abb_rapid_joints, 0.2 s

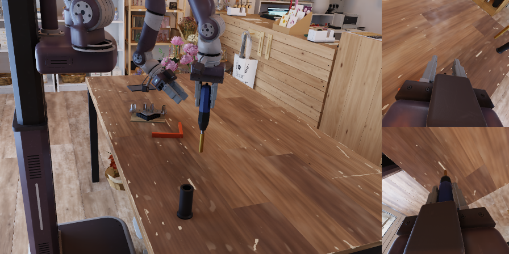R joints 36 19 37 96 7 28 -102, 360 -393 1058, 3 4 -100, 87 -50 0, 35. L joints -33 54 33 108 -13 -69 -4, 398 -85 962, 55 -60 -58, -74 -67 0, 40. Torso joints 869. Base. Camera -71 -1327 1426, 35 84 -40, 93 -36 7
T_ROB_R: MoveAbsJ [36.0,18.9,36.6,96.2,6.6,28.4,-101.8], vmax, fine, tool0;
T_ROB_R: g_MoveTo 34.7;
T_ROB_L: MoveAbsJ [-33.0,53.5,32.7,108.5,-13.2,-69.2,-3.9], vmax, fine, tool0;
T_ROB_L: g_MoveTo 40.2;
Set_torso [869.5];
Set_base [0.0,0.0,0.0];

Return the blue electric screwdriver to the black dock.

T_ROB_R: MoveAbsJ [44.5,19.4,36.2,95.3,5.4,29.5,-109.1], vmax, fine, tool0;
T_ROB_R: g_MoveTo 24.0;
